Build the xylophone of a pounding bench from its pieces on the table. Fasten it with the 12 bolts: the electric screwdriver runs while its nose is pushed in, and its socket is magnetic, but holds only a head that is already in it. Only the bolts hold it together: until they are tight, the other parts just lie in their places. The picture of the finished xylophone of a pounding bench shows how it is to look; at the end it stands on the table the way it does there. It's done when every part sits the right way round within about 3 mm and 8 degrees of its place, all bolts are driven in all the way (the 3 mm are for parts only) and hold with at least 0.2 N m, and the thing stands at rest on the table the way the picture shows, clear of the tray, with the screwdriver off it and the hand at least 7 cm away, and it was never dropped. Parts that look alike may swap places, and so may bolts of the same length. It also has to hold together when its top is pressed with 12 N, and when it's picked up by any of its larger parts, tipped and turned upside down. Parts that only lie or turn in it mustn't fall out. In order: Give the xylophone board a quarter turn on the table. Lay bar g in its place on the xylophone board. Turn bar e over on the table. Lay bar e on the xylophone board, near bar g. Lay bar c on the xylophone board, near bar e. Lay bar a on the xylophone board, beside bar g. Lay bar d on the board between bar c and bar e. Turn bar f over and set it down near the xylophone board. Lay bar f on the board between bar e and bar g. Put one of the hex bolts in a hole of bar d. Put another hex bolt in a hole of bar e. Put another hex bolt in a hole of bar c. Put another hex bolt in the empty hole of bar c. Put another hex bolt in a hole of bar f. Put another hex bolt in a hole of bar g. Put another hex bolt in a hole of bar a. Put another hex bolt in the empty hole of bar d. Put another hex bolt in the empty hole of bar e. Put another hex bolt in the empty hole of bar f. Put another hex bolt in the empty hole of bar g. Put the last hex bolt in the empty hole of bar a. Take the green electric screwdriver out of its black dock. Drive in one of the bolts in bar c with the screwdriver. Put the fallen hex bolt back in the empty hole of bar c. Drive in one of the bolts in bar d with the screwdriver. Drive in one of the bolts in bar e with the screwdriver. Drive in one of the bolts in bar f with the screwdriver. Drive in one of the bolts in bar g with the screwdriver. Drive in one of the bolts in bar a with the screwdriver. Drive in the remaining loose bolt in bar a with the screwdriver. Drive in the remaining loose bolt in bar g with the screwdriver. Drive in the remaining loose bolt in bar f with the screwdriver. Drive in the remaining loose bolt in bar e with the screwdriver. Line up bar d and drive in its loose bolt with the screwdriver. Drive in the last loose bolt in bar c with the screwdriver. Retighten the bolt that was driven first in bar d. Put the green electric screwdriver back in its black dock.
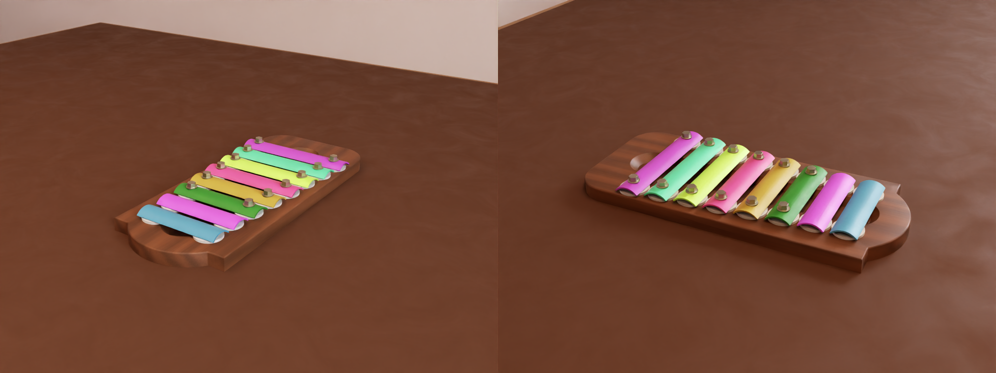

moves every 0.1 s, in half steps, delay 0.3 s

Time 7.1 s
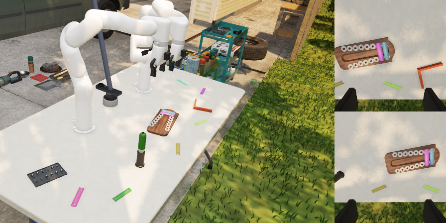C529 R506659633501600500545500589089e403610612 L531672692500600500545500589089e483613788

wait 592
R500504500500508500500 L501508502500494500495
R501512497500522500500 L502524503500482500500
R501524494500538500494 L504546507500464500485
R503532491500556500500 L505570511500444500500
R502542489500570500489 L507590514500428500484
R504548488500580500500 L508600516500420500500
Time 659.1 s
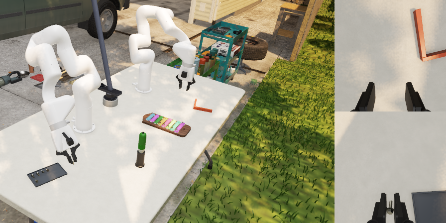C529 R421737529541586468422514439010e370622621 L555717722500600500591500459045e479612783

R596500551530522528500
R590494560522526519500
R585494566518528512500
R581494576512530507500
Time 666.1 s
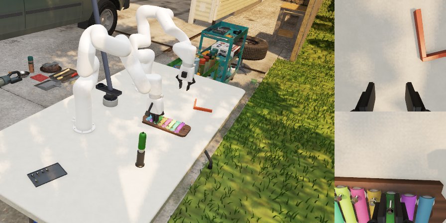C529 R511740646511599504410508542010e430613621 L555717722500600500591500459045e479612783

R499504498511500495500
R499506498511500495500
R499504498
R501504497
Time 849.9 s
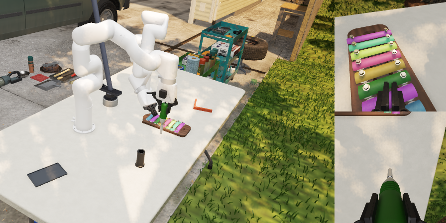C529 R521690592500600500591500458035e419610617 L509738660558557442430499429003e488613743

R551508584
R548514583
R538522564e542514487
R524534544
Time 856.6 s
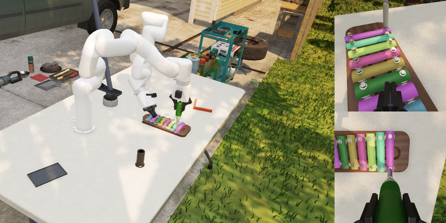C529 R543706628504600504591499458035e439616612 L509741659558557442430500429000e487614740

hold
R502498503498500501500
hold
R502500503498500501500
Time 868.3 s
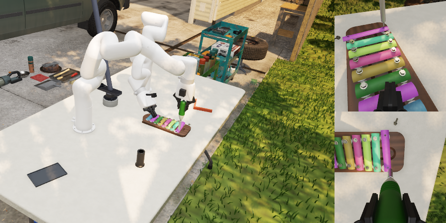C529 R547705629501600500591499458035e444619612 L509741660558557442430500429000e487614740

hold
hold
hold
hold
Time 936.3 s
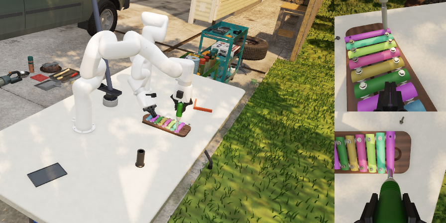C529 R544708630500600501591500458035e443618612 L509741659559556441430500429000e487614740

hold
hold
hold
hold
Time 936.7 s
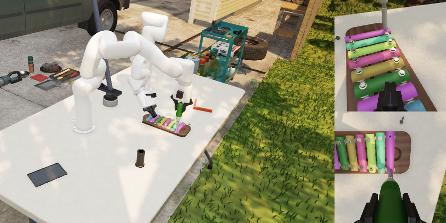C529 R544708630500600501591500458035e443618612 L509741659559556441430500429000e487614740

hold
hold
hold
hold
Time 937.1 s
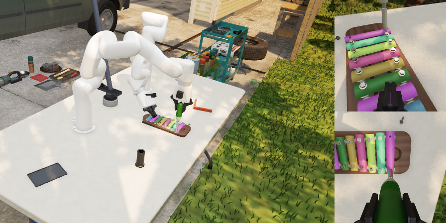C529 R544708630500600501591500458035e443618612 L509741659559556441430500429000e487614740

hold
hold
hold
hold
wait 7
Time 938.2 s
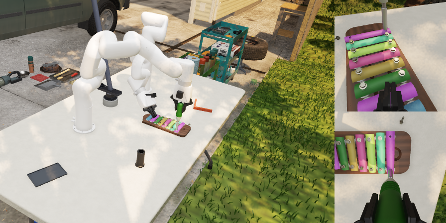C529 R544708630500600501591500458035e443618612 L509741659559556441430500429000e487614740

hold
hold
hold
hold
hold
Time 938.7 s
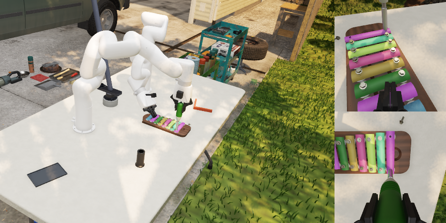C529 R544708630500600501591500458035e443618612 L509741659559556441430500429000e487614740

hold
hold
hold
hold
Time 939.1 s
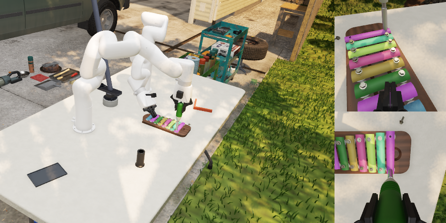C529 R544708630500600501591500458035e443618612 L509741659559556441430500429000e487614740

hold
hold
hold
hold
hold
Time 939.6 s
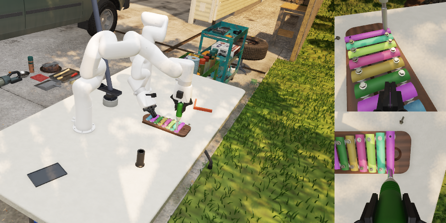C529 R544708630500600501591500458035e443618612 L509741659559556441430500429000e487614740

hold
hold
hold
hold
hold
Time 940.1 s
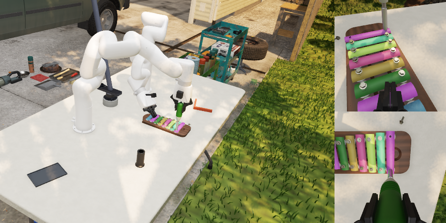C529 R544708630500600501591500458035e443618612 L509741659559556441430500429000e487614740

hold
hold
hold
hold
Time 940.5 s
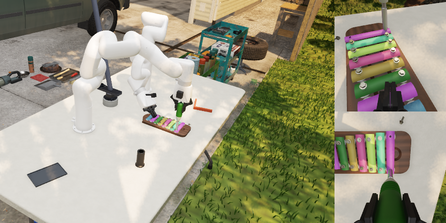C529 R544708630500600501591500458035e443618612 L509741659559556441430500429000e487614740

hold
hold
hold
hold
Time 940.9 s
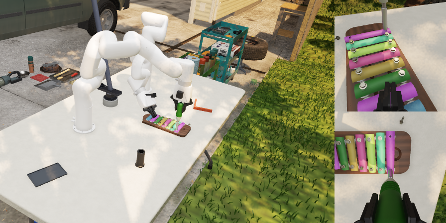C529 R544708630500600501591500458035e443618612 L509741659559556441430500429000e487614740

hold
hold
R500506500
R500496500
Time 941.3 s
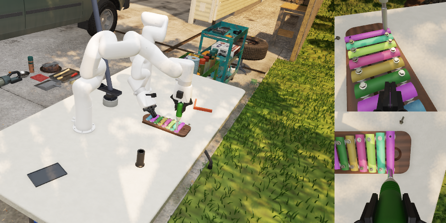C529 R544708630500600501591500458035e443618612 L509741659559556441430500429000e487614740

R498484501
R497468499
R497452495
R488456482
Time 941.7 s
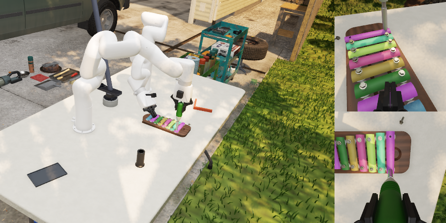C529 R544708630500600501591501458035e443618612 L509741659559556441430500429000e487614740

R472474466 L501510502
R460484450
R453488440
R449490433
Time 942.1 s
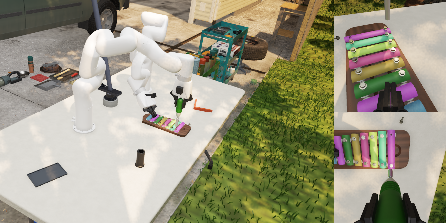C529 R541701628500600501591500458035e439616613 L509741659559556441430500429000e487614740

R446490433
R447488434
R446488433
R446488433
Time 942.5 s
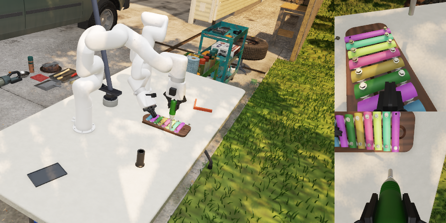C529 R531698615500600501591500458035e429612615 L509741659559556441430500429000e488614740

R445488436
R446490437
R450490439
R462494453
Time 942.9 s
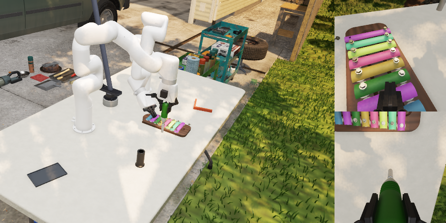C529 R520696601500600501591500458035e419610619 L509741659559556441430500429000e488614740

R473494467
R486496483
hold
hold
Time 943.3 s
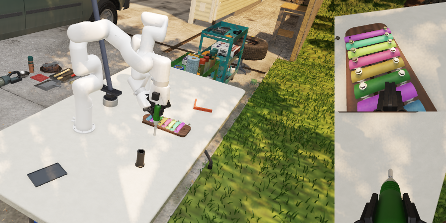C529 R510695590500600501591500458035e412610622 L509741659559556441430500429000e488614740

hold
R500498500 L499510503
hold
hold
hold
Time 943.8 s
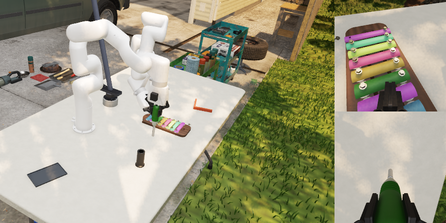C529 R509695589500600501591500458035e411610622 L509741659559556441430500429000e488614740

hold
hold
hold
hold
hold
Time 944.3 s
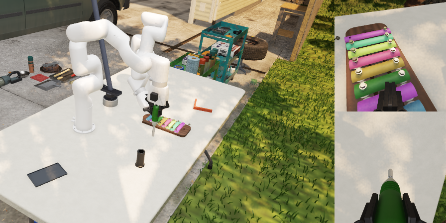C529 R509695589500600501591500458035e411610623 L509741659559556441430500429000e487614740

hold
hold
hold
hold
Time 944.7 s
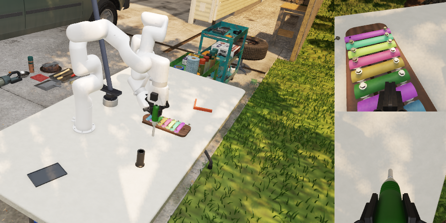C529 R509695589500600501591500458035e411610623 L509741659559556441430500429000e488614740

hold
hold
hold
hold
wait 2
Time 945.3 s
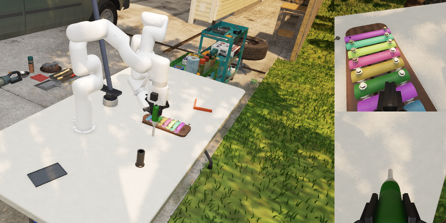C529 R509695589500600501591500458035e411610623 L509741659559556441430500429000e488614740

hold
hold
hold
hold
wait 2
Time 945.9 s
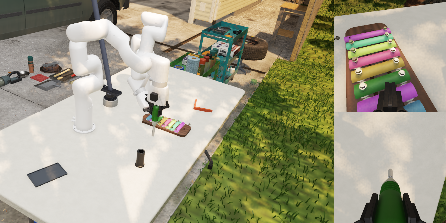C529 R509695589500600501591500458035e411610623 L509741659559556441430500429000e488614740

hold
hold
hold
hold
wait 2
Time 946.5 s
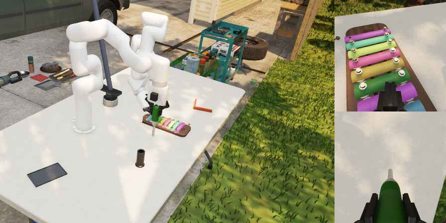C529 R509695589500600501591500458035e411610623 L509741659559556441430500429000e488614740

hold
hold
hold
hold
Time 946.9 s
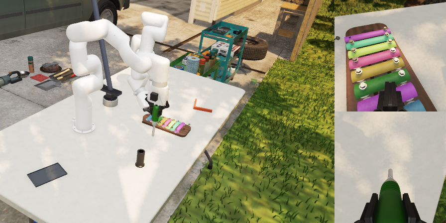C529 R509695589500600501591500458035e411610623 L509741659559556441430500429000e488614740

hold
hold
hold
hold
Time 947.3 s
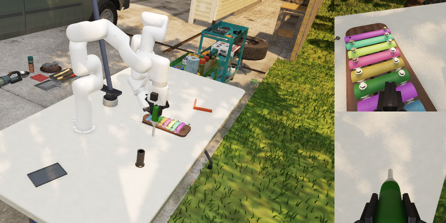C529 R509695589500600501591500458035e411610623 L509741659559556441430500429000e488614740

hold
hold
hold
hold
hold
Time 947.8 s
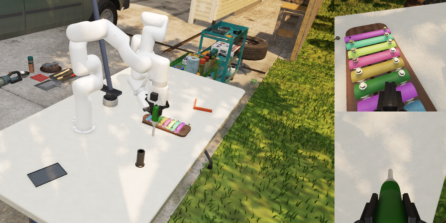C529 R509695589500600501591500458035e411610623 L509741659559556441430500429000e488614740

hold
hold
hold
hold
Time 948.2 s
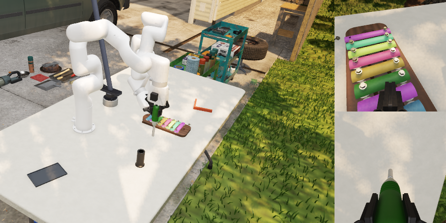C529 R509695589500600501591500458035e411610623 L509741659559556441430500429000e488614740

hold
hold
hold
hold
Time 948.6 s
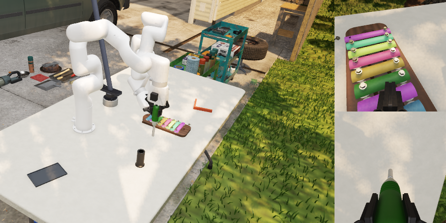C529 R509695589500600501591500458035e411610623 L509741659559556441430500429000e488614740

hold
hold
hold
hold
